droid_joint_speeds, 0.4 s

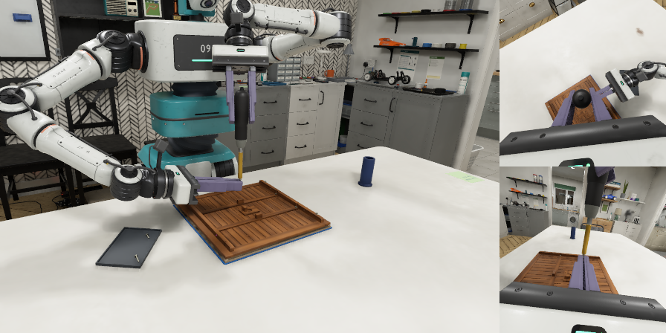R joints 52 55 -85 96 -13 41 -115, 429 -54 118, 8 98 -18, 100 -8 0, 2. L joints 104 14 -84 111 -102 86 -106, 440 -49 288, 45 -19 -87, -40 -91 -1, 34. Torso joints 347. Base. Camera 1107 -431 457, -80 49 -35, 51 86 3

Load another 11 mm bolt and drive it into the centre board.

[0.00, 0.02, 0.00, 0.04, 0.00, -0.04, 0.01, 1.00, 0.00, 0.00, 0.00, 0.01, -0.01, 0.00, 0.01, 1.00, 0.000, 0.000, 0.000, 0.000]
